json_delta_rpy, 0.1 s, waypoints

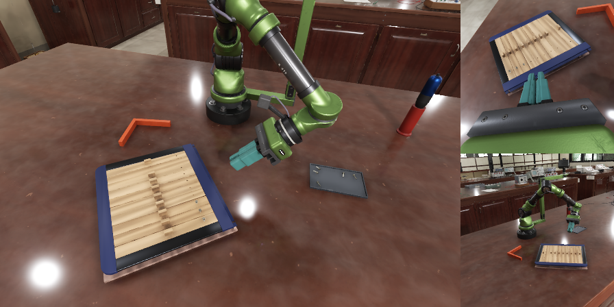R 373 134 113, 29 -73 -62, -93 -36 0, 6. Camera 785 231 508, -72 -20 -66, -29 96 2

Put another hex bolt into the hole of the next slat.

{"arm": {"position": {"x": 40.5, "y": -66.9, "z": -9.3}, "rotation": {"roll": -14.8, "pitch": -5.4, "yaw": 18.5}, "grip": 0.00}}
